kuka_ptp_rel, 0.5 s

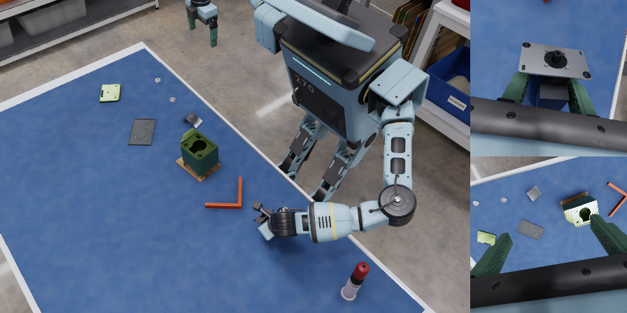R joints 11 125 39 115 -47 97 -137, 341 -327 479, 0 0 -100, 0 100 0, 110. L joints 91 47 -91 88 -71 67 -57, 475 196 82, -21 -48 -85, -98 3 22, 48. Torso joints 454. Base. Camera 1016 677 1329, -40 -48 -78, -78 63 1

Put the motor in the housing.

R: PTP_REL {A1 -0.06, A2 -0.01, A3 -0.03, A4 0.00, A5 -0.03, A6 -0.04, A7 -0.02}
L: PTP_REL {A1 -7.95, A2 -1.11, A3 6.83, A4 -10.13, A5 14.35, A6 4.13, A7 -26.09}
L: GRIP(38.1)
